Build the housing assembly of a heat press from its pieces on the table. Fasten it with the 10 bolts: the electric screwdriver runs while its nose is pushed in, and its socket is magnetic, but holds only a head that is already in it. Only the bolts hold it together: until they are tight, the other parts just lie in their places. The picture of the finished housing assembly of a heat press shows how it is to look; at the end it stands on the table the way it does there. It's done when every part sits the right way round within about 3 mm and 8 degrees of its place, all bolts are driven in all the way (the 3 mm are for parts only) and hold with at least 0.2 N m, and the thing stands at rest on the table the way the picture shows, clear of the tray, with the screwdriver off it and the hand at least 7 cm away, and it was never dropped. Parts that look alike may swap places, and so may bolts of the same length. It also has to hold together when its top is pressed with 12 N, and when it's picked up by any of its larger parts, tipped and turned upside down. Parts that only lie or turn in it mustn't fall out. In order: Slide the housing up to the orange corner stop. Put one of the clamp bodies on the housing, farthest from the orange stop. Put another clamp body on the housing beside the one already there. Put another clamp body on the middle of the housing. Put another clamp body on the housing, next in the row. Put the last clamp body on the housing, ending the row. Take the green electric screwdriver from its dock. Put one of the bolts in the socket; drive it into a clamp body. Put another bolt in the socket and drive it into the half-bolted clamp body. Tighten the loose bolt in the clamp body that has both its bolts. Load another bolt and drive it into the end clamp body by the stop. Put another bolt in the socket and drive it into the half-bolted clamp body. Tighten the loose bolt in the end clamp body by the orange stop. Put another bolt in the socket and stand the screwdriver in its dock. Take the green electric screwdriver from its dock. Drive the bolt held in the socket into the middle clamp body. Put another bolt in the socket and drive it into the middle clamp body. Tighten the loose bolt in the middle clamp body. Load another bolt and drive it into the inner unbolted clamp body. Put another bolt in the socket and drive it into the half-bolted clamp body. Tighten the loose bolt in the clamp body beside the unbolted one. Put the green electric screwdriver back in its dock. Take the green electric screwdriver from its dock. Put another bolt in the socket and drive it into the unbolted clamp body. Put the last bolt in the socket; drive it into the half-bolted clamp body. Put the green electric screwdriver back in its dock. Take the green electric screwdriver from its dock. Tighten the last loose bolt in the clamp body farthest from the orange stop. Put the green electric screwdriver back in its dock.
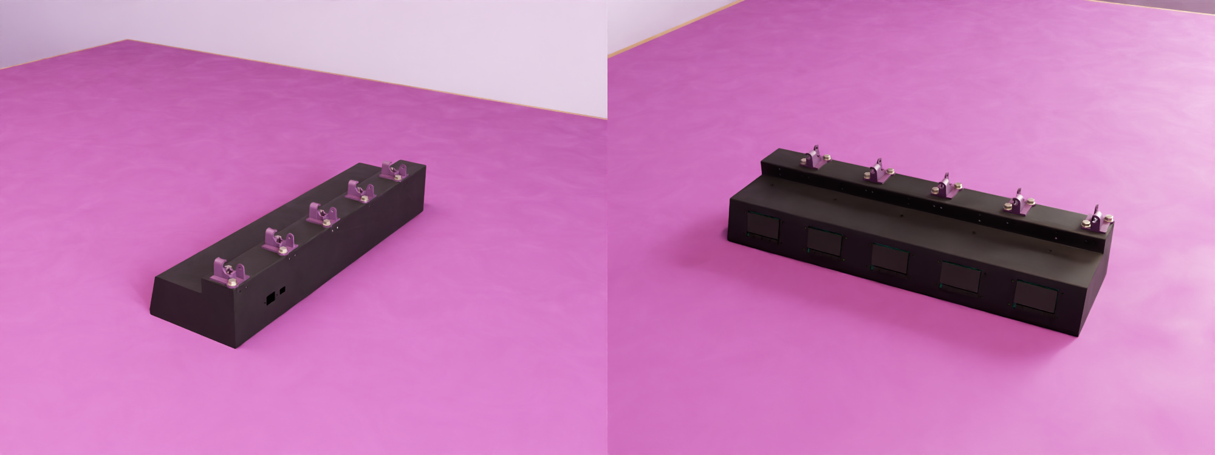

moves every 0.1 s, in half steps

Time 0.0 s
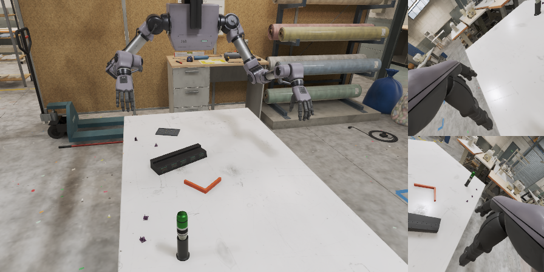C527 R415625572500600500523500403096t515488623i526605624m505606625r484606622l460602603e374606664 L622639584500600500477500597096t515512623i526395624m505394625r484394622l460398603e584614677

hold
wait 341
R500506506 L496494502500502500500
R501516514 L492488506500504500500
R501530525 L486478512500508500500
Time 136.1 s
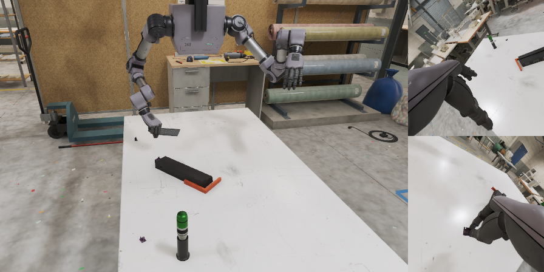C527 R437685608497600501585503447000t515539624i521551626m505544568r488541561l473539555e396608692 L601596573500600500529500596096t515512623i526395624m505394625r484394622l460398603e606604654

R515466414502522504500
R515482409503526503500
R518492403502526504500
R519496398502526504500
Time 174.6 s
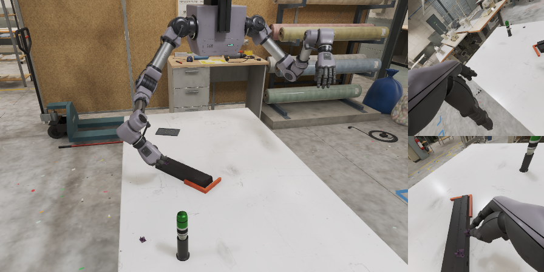C527 R457678536537569562558534426000t514540624i521551626m505544569r488541561l473538555e430610599 L641596581500600500515500599096t515512623i526395624m505394625r484394622l460398603e635604662

hold
hold
hold
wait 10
Rt502505499
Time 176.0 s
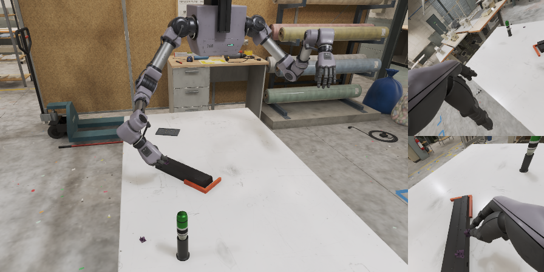C527 R458678535537569562558534426000t514540624i521551626m505544569r488541561l473538555e430610599 L641596581500600500515500599096t515512623i526395624m505394625r484394622l460398603e635604662

hold
hold
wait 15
Rt501505498
R501502501
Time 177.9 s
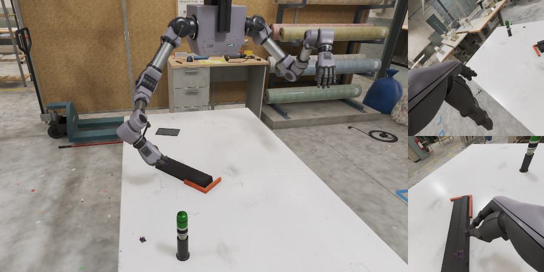C527 R458678535537569562558534426000t514541624i521551626m505544569r488541561l473538555e430610599 L641596581500600500515500599096t515512623i526395624m505394625r484394622l460398603e635604662

R506506503
R510514507500502500500
R518524513501506501500
R526532518501506501500
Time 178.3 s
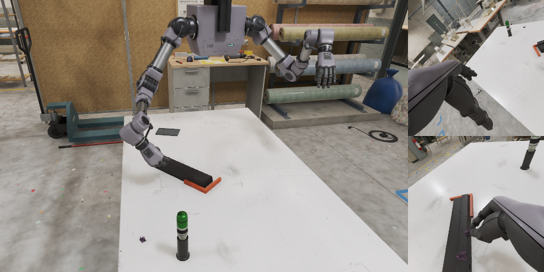C527 R461682537539569561556535425000t514541624i521551626m505544569r488541561l473538555e431612601 L641596581500600500515500599096t515512623i526395624m505394625r484394622l460398603e635604662

R532538521501506501500
R531540520501506501500
R528538517499506501500
R523534513499506501500
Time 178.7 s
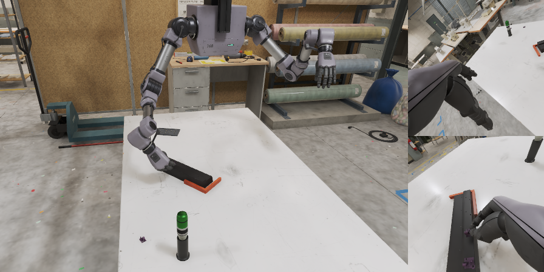C527 R467690541541569560552536423000t514541624i521551626m505544569r488541561l473538555e435616605 L641596581500600500515500599096t515512623i526395624m505394625r484394622l460398603e635604662

R516528509
R510522504
R503514500
R499508501
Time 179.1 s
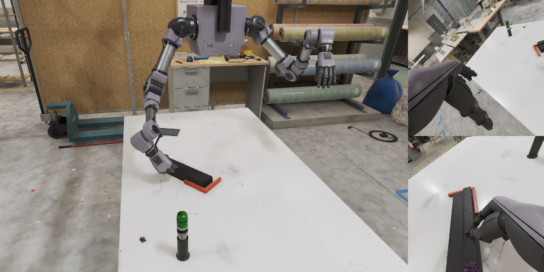C527 R469695542541569559552536422000t514541624i521551626m505544569r488541561l473538555e438618605 L641596581500600500515500599096t515512623i526395624m505394625r484394622l460398603e635604662

hold
hold
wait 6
R503502500
hold
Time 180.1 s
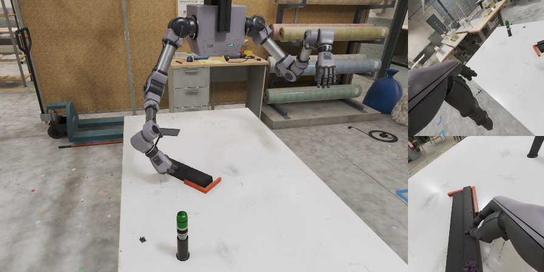C527 R469695542541569559551536422000t514541624i521551626m505544569r488541561l473538555e439618605 L641596581500600500515500599096t515512623i526395624m505394625r484394622l460398603e635604662

R500502500
hold
hold
R500502500t502505499
hold
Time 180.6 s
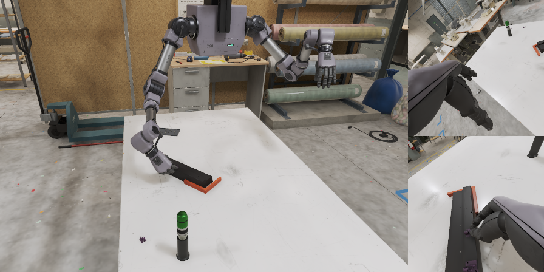C527 R469695542541569559551536422000t514541624i521551626m505544569r488541561l473538555e439618605 L641596581500600500515500599096t515512623i526395624m505394625r484394622l460398603e635604662

R500500500
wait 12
Rt501505498
hold
hold
hold
Rt501503499i500497499
Rt500501500i500499500
Rt500499500i500501500
hold
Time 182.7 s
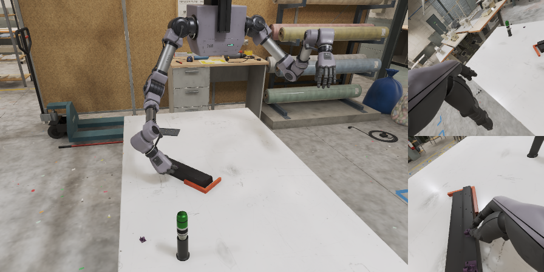C527 R469695542541569559551536422000t514540624i521552626m505544569r488541561l473538555e439618605 L641596581500600500515500599096t515512623i526395624m505394625r484394622l460398603e635604662

R500500503t500499500i500501500
Rt500499500i500504500
Rt501496500i501509500
Rt501494499i501514499m500500503r500499502l500500502
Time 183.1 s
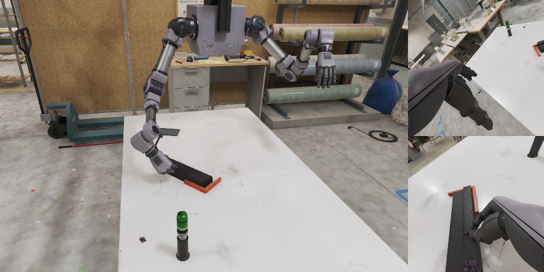C527 R469695543541569559551536422000t514537625i521552626m505544569r488541561l473538555e439618605 L641596581500600500515500599096t515512623i526395624m505394625r484394622l460398603e635604662

Ri501510499m500500504r500499504l500499503
Rt500498500i500504500m500500504r500499504l500499503
R499500499i500501501m500500503r500500503
R498498496l500500501
